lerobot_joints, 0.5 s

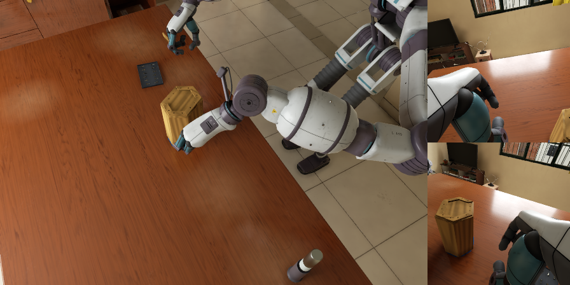R joints 70 42 -31 115 55 -80 43, 726 -135 210, -6 35 -93, 99 17 1, 12, tips 24 35 134, 26 80 135, 9 54 93. L joints 98 56 -63 100 57 -67 68, 852 277 244, 10 -34 -94, -95 -31 1, 9, tips 24 -37 133, 26 -80 135, 9 -54 92. Torso joints 412. Base. Camera 994 772 1008, -21 -51 -83, -92 38 1
{"right_j1.pos": 70.3, "right_j2.pos": 41.8, "right_j3.pos": -31.0, "right_j4.pos": 115.5, "right_j5.pos": 55.2, "right_j6.pos": -79.7, "right_j7.pos": 43.2, "right_grip.pos": 10, "right_thumb_x.pos": 24.0, "right_thumb_y.pos": 35.3, "right_thumb_z.pos": 133.6, "right_index_x.pos": 26.3, "right_index_y.pos": 80.5, "right_index_z.pos": 135.2, "right_middle_x.pos": 8.8, "right_middle_y.pos": 54.3, "right_middle_z.pos": 92.9, "left_j1.pos": 98.4, "left_j2.pos": 55.9, "left_j3.pos": -62.8, "left_j4.pos": 99.9, "left_j5.pos": 57.2, "left_j6.pos": -66.8, "left_j7.pos": 67.9, "left_grip.pos": 8, "left_thumb_x.pos": 24.0, "left_thumb_y.pos": -37.2, "left_thumb_z.pos": 132.7, "left_index_x.pos": 26.0, "left_index_y.pos": -79.8, "left_index_z.pos": 135.0, "left_middle_x.pos": 8.5, "left_middle_y.pos": -54.2, "left_middle_z.pos": 92.5, "t1.pos": 412.5, "forward.pos": 0.0, "left.pos": 0.0, "turn_left.pos": 0.0}

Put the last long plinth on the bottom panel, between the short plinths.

{"right_j1.pos": 61.8, "right_j2.pos": 54.5, "right_j3.pos": -22.8, "right_j4.pos": 114.9, "right_j5.pos": 66.6, "right_j6.pos": -72.5, "right_j7.pos": 32.8, "right_grip.pos": 9, "right_thumb_x.pos": 24.1, "right_thumb_y.pos": 35.4, "right_thumb_z.pos": 133.7, "right_index_x.pos": 26.3, "right_index_y.pos": 80.6, "right_index_z.pos": 135.1, "right_middle_x.pos": 8.8, "right_middle_y.pos": 54.3, "right_middle_z.pos": 93.1, "left_j1.pos": 98.4, "left_j2.pos": 55.9, "left_j3.pos": -62.8, "left_j4.pos": 99.9, "left_j5.pos": 57.2, "left_j6.pos": -66.9, "left_j7.pos": 67.9, "left_grip.pos": 8, "left_thumb_x.pos": 23.9, "left_thumb_y.pos": -37.3, "left_thumb_z.pos": 132.7, "left_index_x.pos": 25.8, "left_index_y.pos": -79.4, "left_index_z.pos": 134.9, "left_middle_x.pos": 8.5, "left_middle_y.pos": -54.5, "left_middle_z.pos": 92.5, "t1.pos": 412.7, "forward.pos": 0.0, "left.pos": 0.0, "turn_left.pos": 0.0}
